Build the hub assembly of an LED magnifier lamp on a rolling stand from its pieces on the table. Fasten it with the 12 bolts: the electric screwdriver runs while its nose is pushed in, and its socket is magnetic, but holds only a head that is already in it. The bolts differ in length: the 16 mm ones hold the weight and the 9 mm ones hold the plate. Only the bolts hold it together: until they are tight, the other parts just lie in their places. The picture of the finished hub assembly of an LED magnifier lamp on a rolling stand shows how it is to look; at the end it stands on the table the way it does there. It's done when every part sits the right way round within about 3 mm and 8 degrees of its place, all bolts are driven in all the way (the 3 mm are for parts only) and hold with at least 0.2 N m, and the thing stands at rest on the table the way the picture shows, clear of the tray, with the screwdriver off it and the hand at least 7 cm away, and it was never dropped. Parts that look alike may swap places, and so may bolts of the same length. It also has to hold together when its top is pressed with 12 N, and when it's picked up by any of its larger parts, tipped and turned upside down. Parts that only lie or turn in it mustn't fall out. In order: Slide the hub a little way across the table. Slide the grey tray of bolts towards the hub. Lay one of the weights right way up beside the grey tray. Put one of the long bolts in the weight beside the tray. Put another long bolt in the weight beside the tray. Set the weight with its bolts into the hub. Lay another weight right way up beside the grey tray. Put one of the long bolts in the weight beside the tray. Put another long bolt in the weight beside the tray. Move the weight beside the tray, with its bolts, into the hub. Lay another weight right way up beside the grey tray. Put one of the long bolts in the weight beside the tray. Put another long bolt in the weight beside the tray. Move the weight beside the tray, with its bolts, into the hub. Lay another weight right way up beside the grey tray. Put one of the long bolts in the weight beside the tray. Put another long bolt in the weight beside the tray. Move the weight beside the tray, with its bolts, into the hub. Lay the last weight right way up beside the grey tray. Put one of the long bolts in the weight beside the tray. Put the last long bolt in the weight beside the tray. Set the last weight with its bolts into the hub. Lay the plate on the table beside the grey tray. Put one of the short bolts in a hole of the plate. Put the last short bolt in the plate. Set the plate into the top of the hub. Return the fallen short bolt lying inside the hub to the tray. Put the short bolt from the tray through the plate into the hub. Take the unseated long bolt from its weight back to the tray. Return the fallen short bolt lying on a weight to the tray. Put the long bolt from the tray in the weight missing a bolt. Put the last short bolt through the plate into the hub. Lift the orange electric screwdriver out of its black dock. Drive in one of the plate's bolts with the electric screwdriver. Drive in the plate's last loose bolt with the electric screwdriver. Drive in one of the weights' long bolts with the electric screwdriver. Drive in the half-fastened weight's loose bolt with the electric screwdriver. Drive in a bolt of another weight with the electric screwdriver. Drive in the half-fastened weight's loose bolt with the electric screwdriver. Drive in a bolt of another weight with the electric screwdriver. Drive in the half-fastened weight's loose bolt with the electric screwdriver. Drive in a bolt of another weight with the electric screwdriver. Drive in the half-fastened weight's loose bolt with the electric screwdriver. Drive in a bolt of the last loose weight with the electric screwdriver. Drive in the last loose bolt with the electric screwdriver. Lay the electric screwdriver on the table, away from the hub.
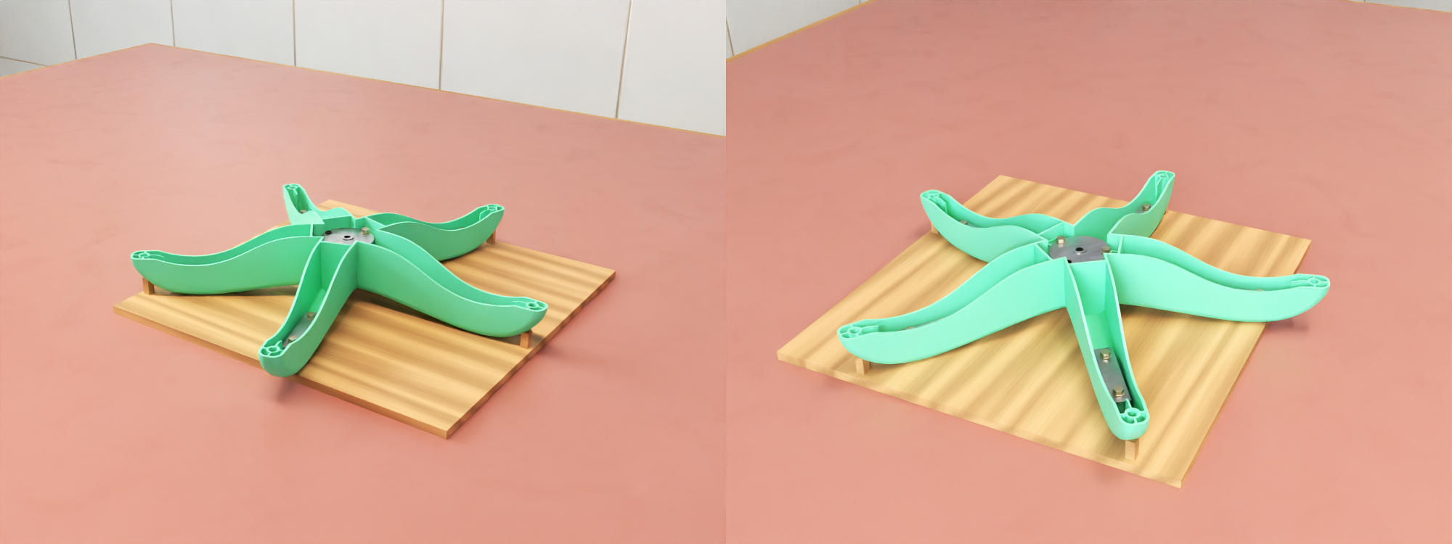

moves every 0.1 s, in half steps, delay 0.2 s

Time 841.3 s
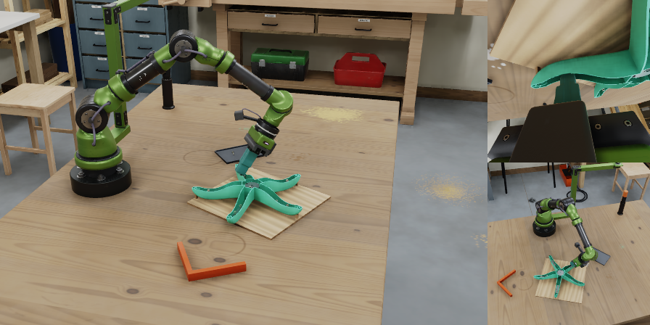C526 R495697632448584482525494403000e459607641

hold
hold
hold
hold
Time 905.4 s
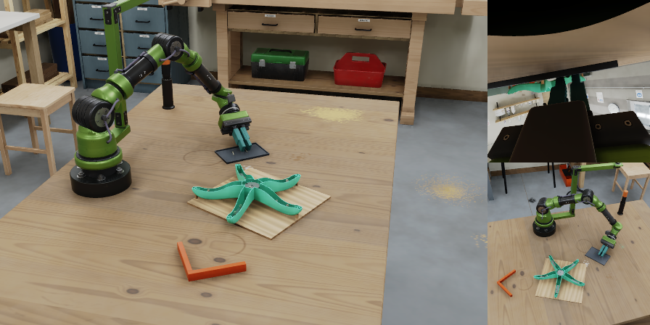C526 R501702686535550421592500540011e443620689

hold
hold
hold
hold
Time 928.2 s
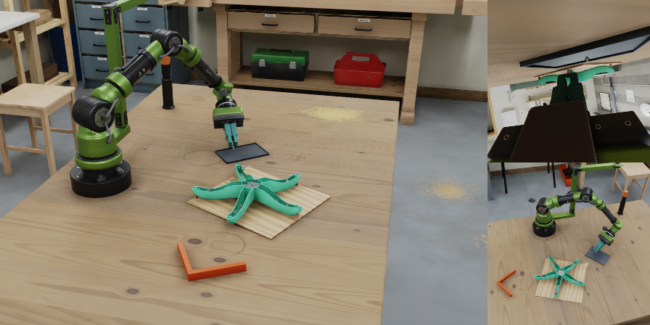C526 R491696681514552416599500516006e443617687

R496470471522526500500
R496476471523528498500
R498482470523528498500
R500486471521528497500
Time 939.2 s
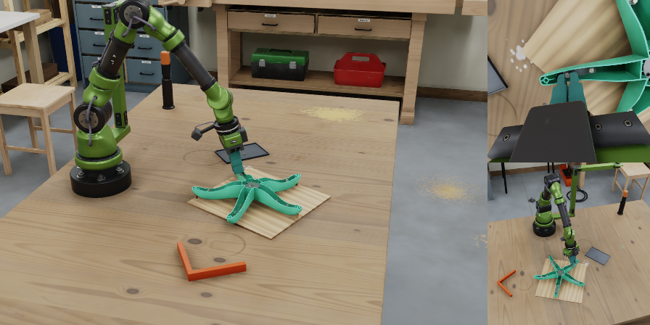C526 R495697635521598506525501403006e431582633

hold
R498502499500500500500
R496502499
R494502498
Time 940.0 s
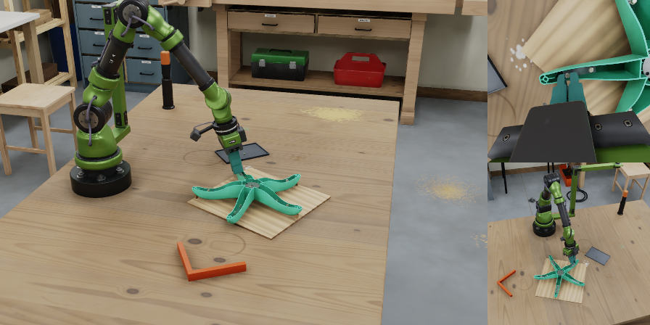C526 R494697635522597506525500403006e430582632

R494504506
R493504507
R493504510
R497504508
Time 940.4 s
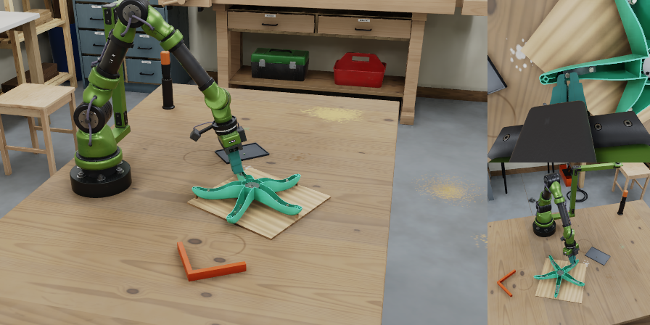C526 R494697635523597505525499403006e430582633

R499502504
R502500504
R502498504
R505500503
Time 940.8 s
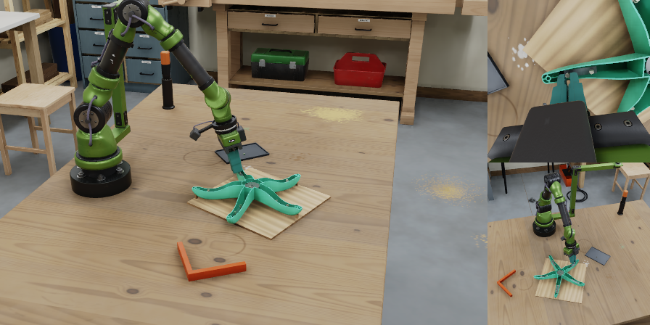C526 R494697636522597505525500403006e430582633

R506502499
R507502497
R506502494
R506502494
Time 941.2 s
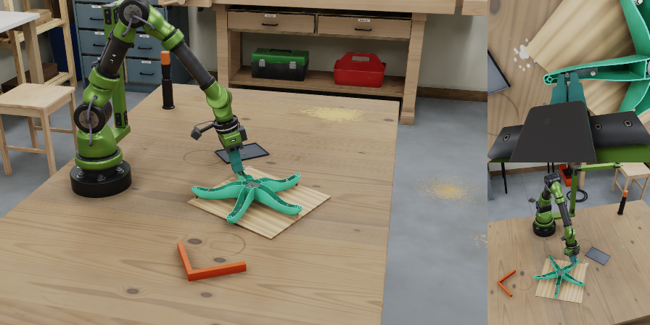C526 R494697637521598506526500403006e431582633

R504502493
hold
R502502497498500499500
R500502500498498499500
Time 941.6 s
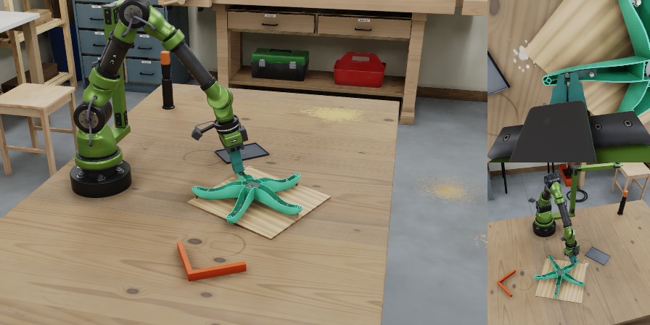C526 R495697636521598506526501403006e431582633

hold
hold
R499502497
R501502496
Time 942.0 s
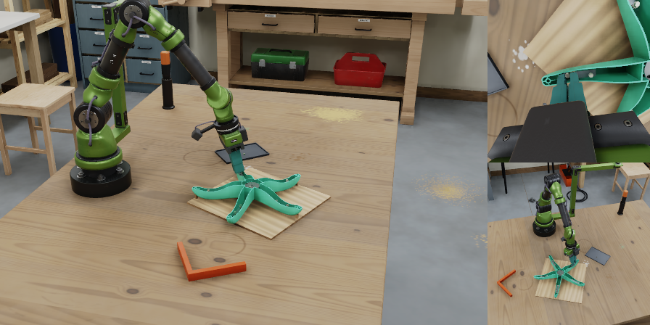C526 R495697636521598506526500404006e431582633

hold
R502502494
R500502493
R500504493
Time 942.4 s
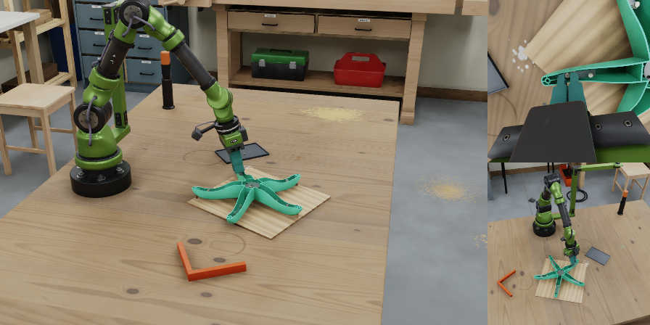C526 R495697636521598506527500404006e431582632

R500504493
R497502493
R496502495
R496502499
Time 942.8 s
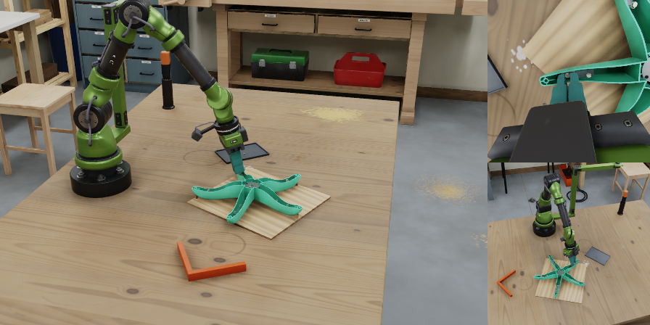C526 R495697635522597506527500404006e431582632

R494502501
hold
R495504504
hold
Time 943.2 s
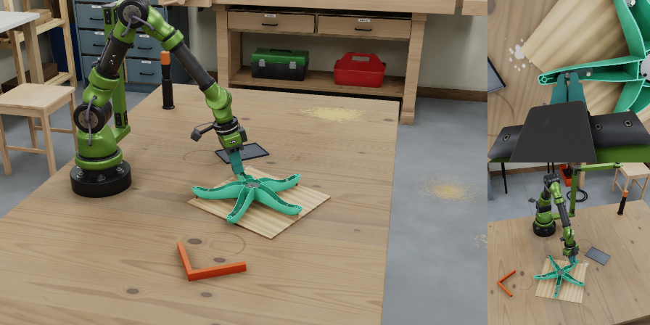C526 R494697635522597505526499404006e431582632

R495504504
R495502504
R494504506
R497504505
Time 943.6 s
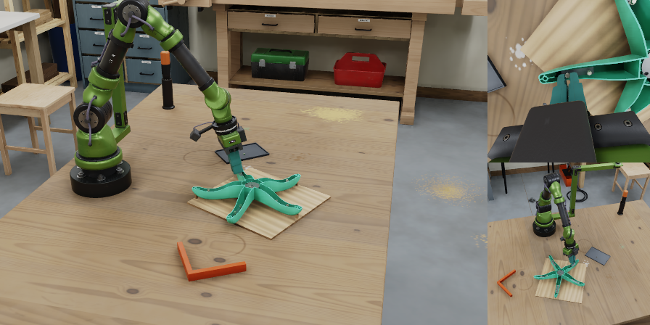C526 R494697635522597505526499404006e430582632

R499502504
hold
R501504503
R502504504
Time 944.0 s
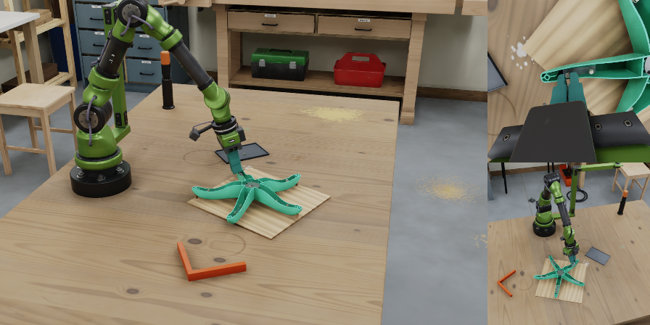C526 R494697636522597505526499404006e430582633

R504502505
R506502506
R504502505
R504502505
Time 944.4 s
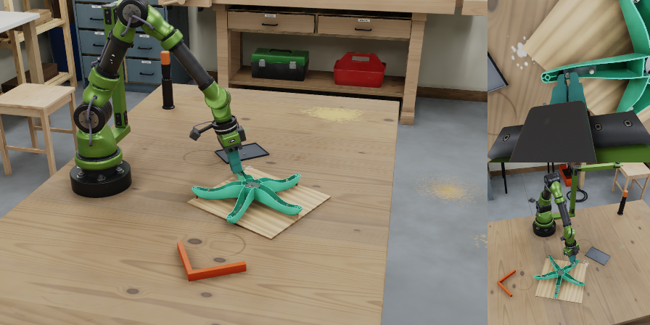C526 R494697636521598505526500404006e431582633

R507502504
R506502502
R506502502
R504502501
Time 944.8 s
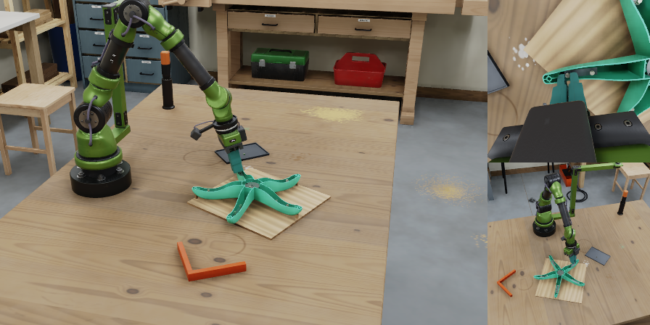C526 R494697637521598505526500404006e431582633

R503502499
R501500498
R498500499500498500500
R497502498
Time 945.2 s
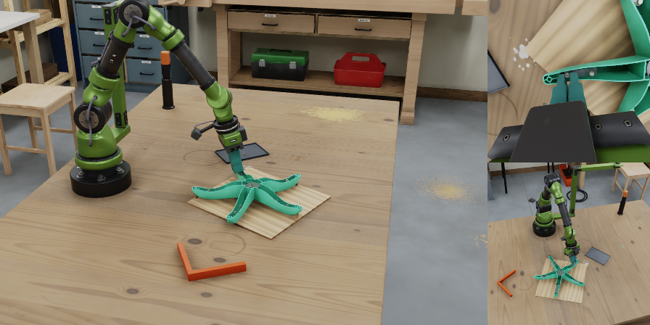C526 R494697637521598506527500404006e431582633

hold
hold
hold
R500504500
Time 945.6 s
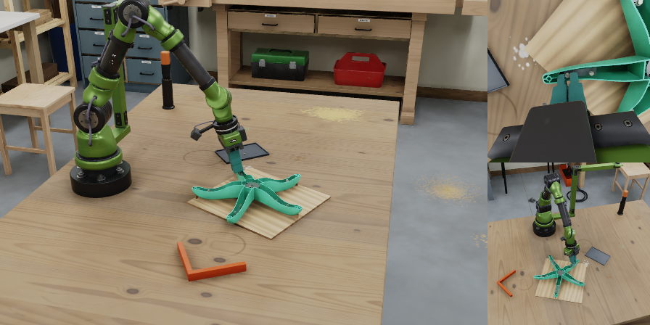C526 R494697636521598506527500404006e431582633

hold
R501502498
hold
hold
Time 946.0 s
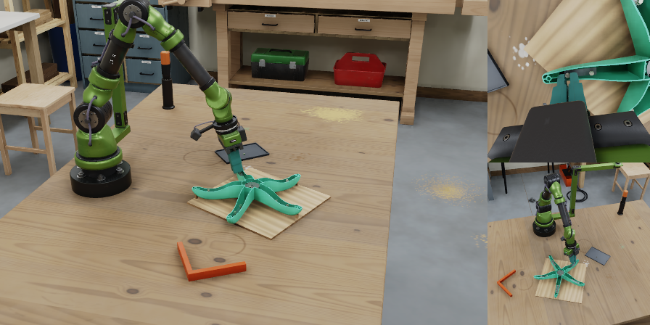C526 R494697636521598506527500404006e431582633

hold
hold
hold
R504502498
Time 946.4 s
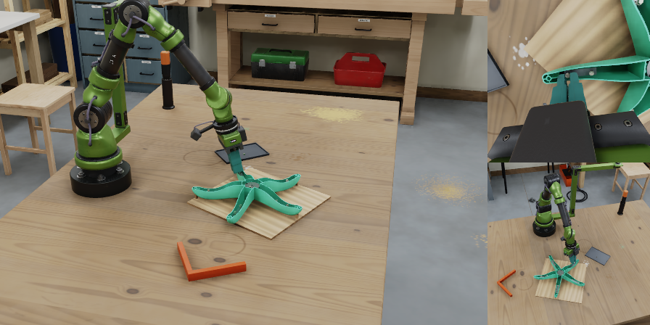C526 R494697636521598506528500404006e431582633

R507502497
R506502494
R509502494
R509502494
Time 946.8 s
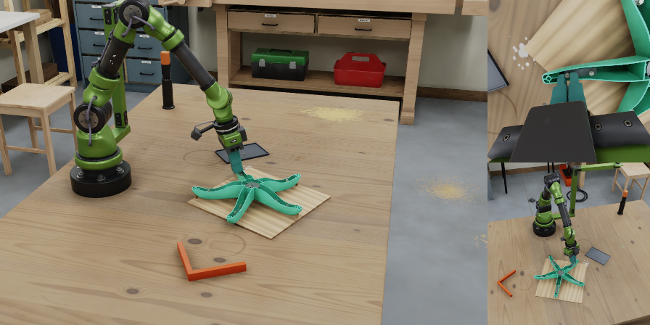C526 R494697636520598506528501404006e431582632

R506500494498500496500
R502500497
R501502498
R499502502500498500500
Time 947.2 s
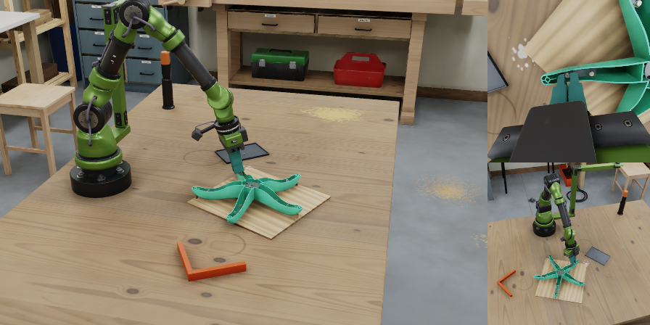C526 R495697636521598506528500404006e431582632

hold
hold
hold
hold
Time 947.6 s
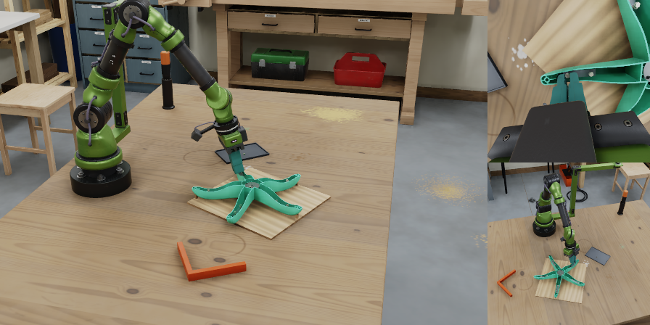C526 R495697636522597506528500404006e431582632

R498504499
R499504497
hold
R499502494
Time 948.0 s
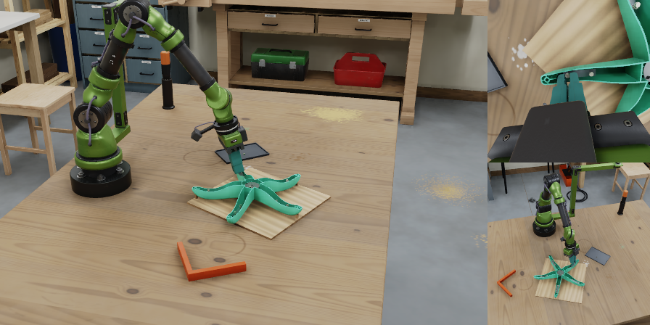C526 R495697636522597506529500404006e431582632

R497502493
R497502493
R497502493
hold
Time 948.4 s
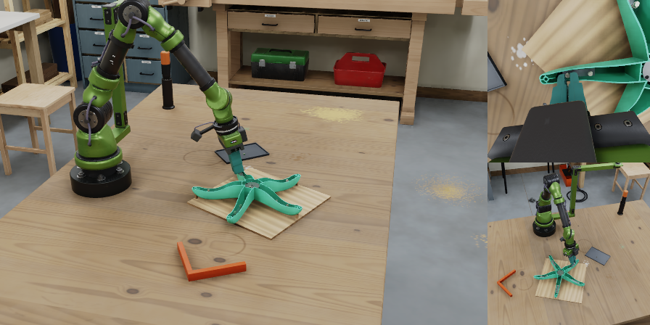C526 R495697635522597507529500404006e431582632

R498502499
R497502501
R496502502
R496504502
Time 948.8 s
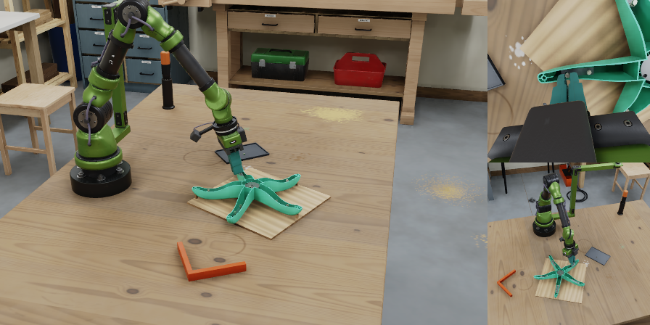C526 R494697635522597506529500404006e430582632

R496504502
R497502505
R498502506
R499504504
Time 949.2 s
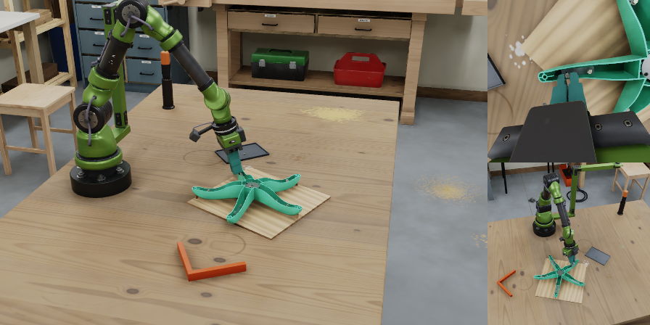C526 R494697635522597506529499404006e430582632

R502502504
hold
R505502503
R508502503
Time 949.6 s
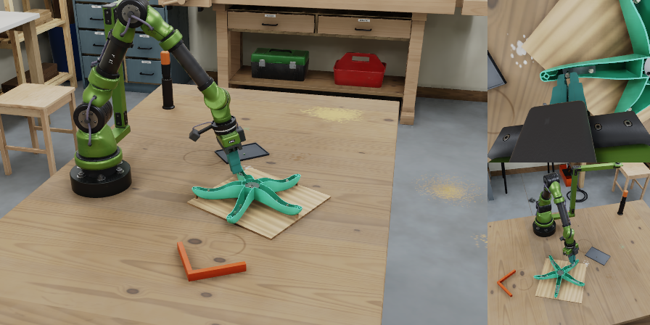C526 R493697636521597506528500404006e430582632

R507502500
R503502499500504500500
R504502498
hold
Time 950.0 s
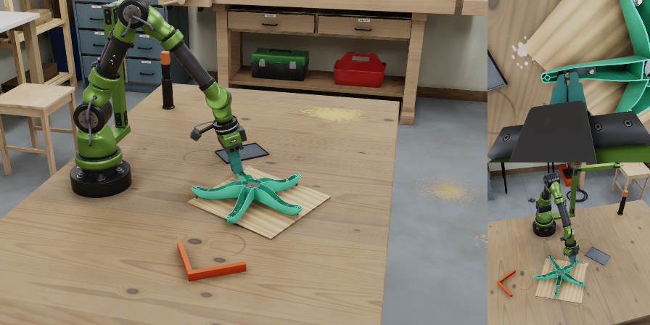C526 R494697636521598506528500404006e431582632

R504502498499494497500
hold
R501502498500500500500
R501502498500506500500
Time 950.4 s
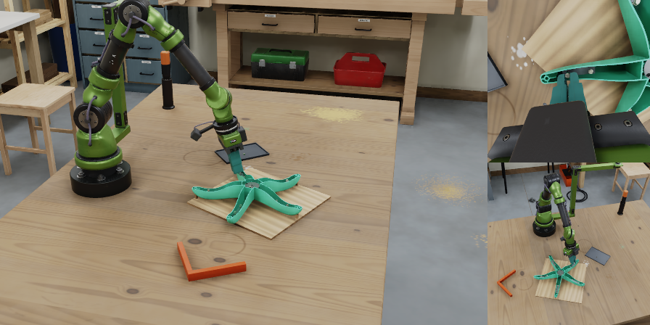C526 R494697636521598506529500404006e431582632

R500502500500506500500
R498502499500502500500
R498502499500496500500
R498502499500492500500
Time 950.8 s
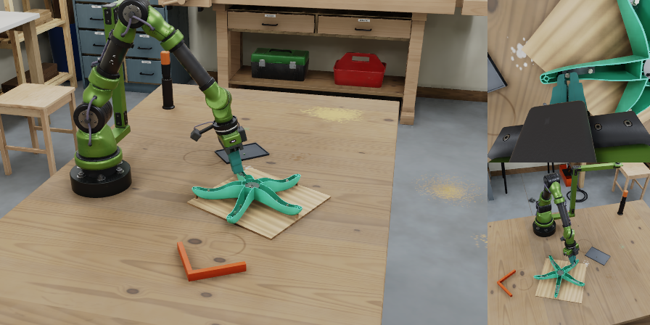C526 R494697636521598506527500404006e431582632

R497502501500496500500
R497502501499504502500
R499502502499508502500
hold
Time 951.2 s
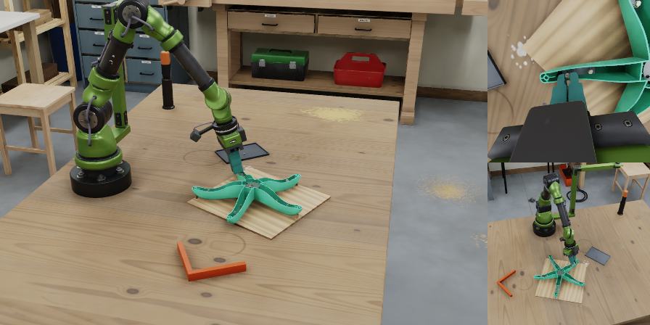C526 R494697636522597506530500405006e430582632

R499502502500496500500
R501504503500492500500
R502502501
R504502501502502501500
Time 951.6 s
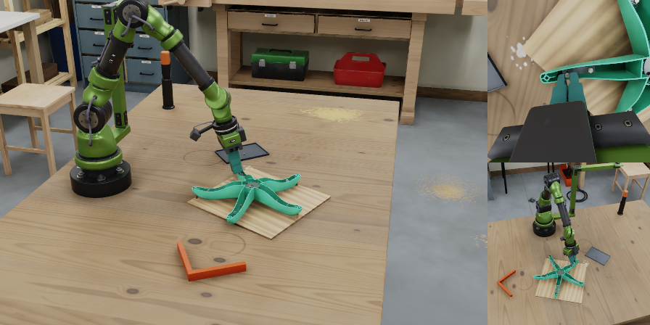C526 R494697636522597505528499404006e430582632

R504502501502506501500
R503502499500506500500
R501502498498500499500
R502502497500494500500
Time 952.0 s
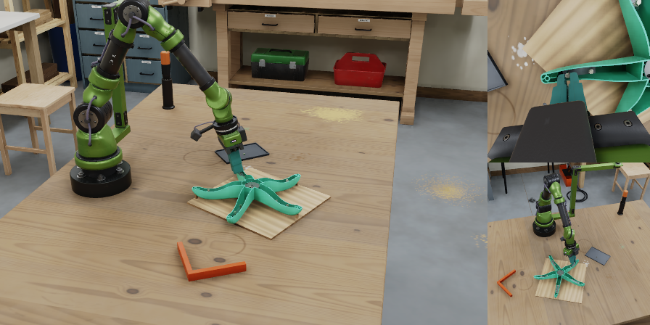C526 R494697636521598506527500404006e431582633

R501502496500494500500
R499502494498500499500
R498502496498506499500
R497502498500508500500
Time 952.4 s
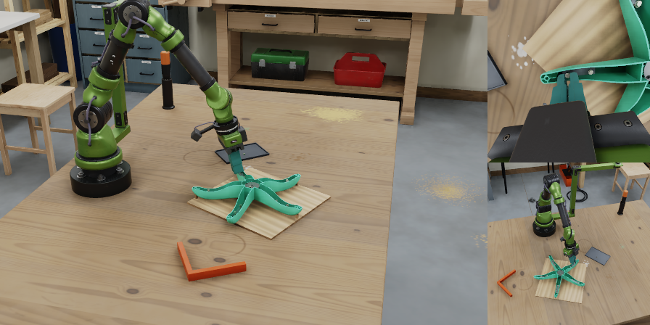C526 R494697635521598506530500405006e431582632

R496502499500502500500
R496504502500494500500
R498504503499492502500
R498502503501498503500
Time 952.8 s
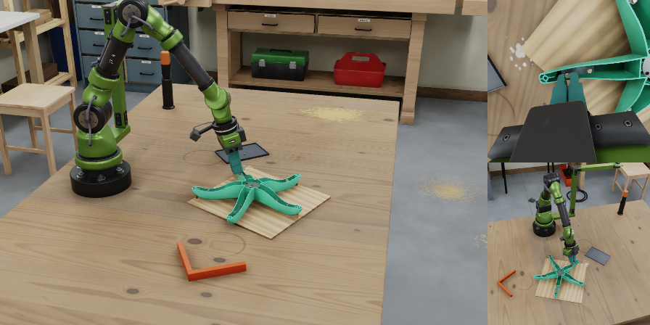C526 R494697635522597506527499404006e430582632

R499502504502504501500
R501502506500508500500
R502504504500504500500
R502502501500496500500
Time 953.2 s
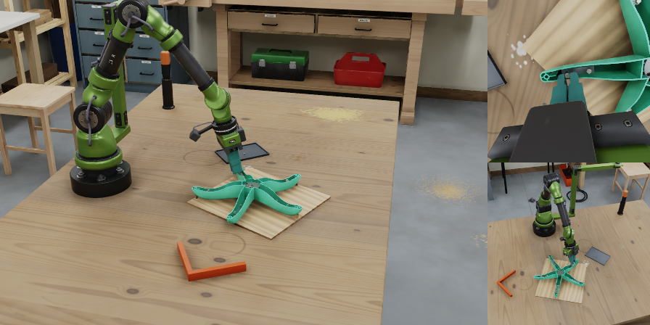C526 R494697636522597506528500404006e430582632

R504502501500492500500
hold
hold
hold
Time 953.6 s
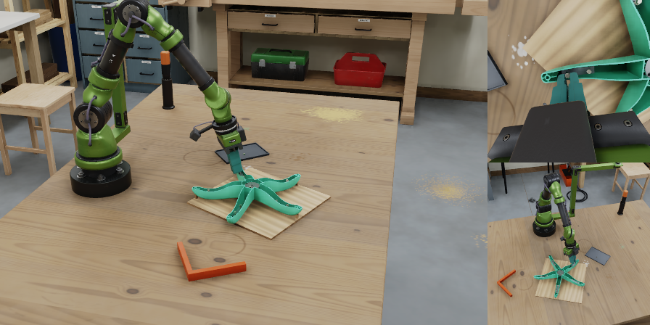C526 R494697636521598506529499404006e430582632

hold
Re502504472
R502500501500502500500
R502492501
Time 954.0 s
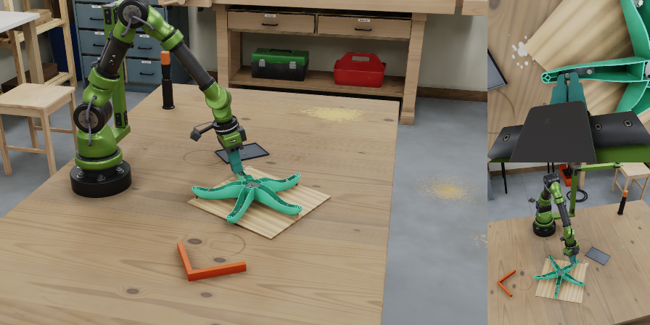C526 R494697636521598506530499404006e431582632

R502482501500502500500
R501476498
R501478498
R500488500
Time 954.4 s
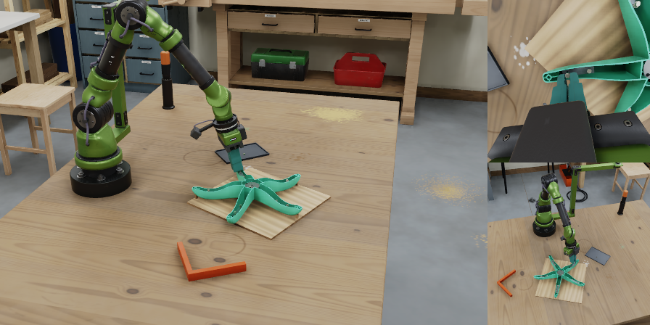C526 R494695636521598506528500404006e428581629

hold
hold
hold
hold
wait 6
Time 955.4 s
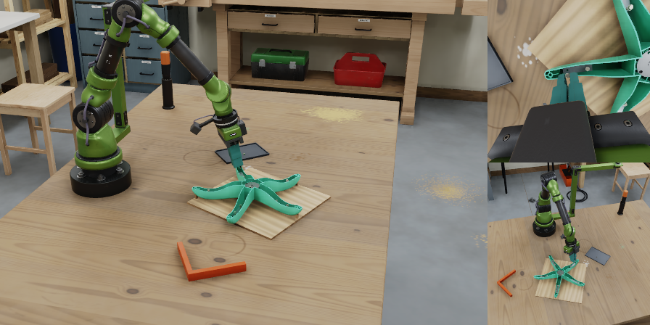C526 R494692636521598506528500404006e427581629

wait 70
R503494499501500503500
R506488499498500506500
R508488498496502514500
R514494497494502523500
R517496497494502527500
R518498495493504529500
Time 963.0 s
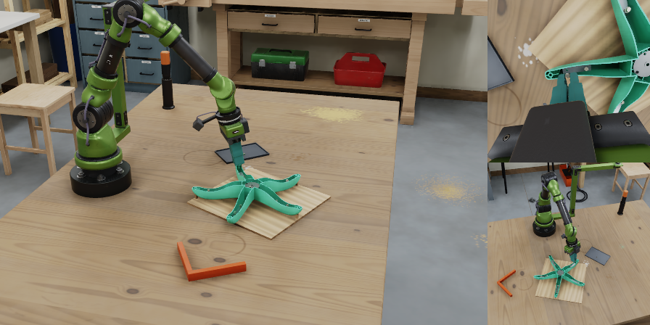C526 R495691636516599504528500404006e429581630

R518498498491504528500
R517498497492502526500
R514498497494502523500
R511498498495502518500
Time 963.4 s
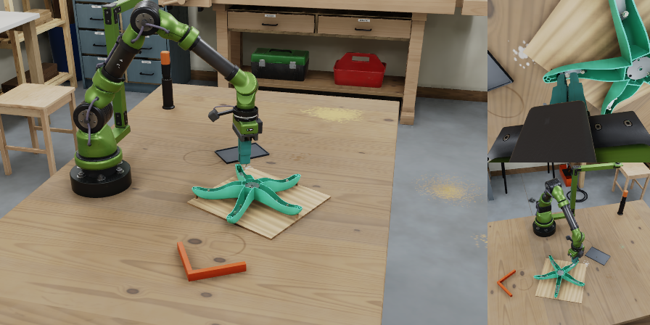C526 R499690635494600499525500403006e439587631

R508498498497502512500
hold
hold
hold
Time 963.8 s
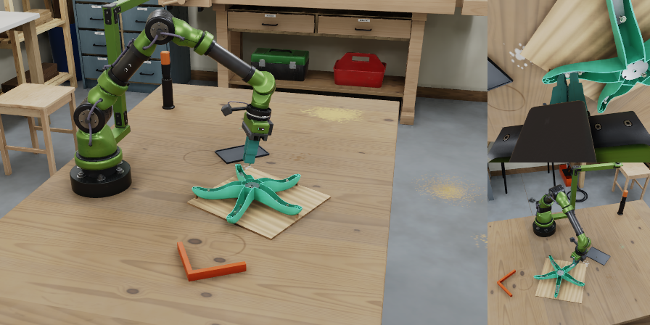C526 R502689635480598495524500403006e447593632

hold
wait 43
R497502501504500493500
R492504502507500486500
R486504503512502479500
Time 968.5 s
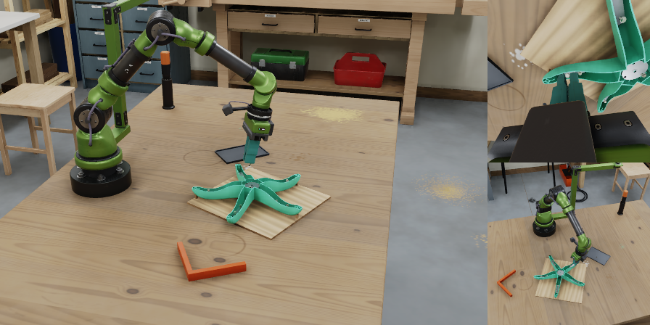C526 R502689635481598495524500403006e446592632

R483506503515502474500
R482506505514502471500
R482504505514502471500
R484506506515502474500
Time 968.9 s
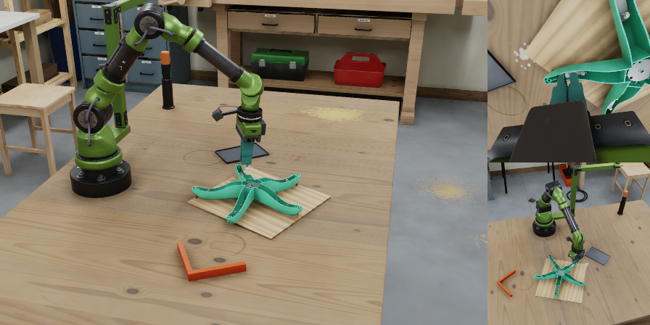C526 R499691635498600505523505403006e436585629

R487508506512502479500
R491514503509500487500
R494520501
R497520501
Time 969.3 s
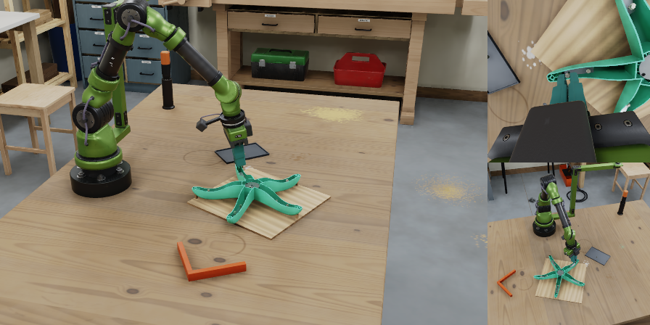C526 R496692636515598514523510403006e430582627

R497516501
R500510500
hold
hold
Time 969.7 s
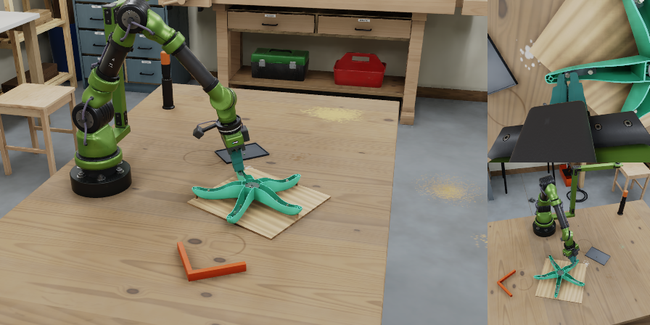C526 R495696637517597516524511404006e431583625

hold
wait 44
R497500501
R497502501
hold
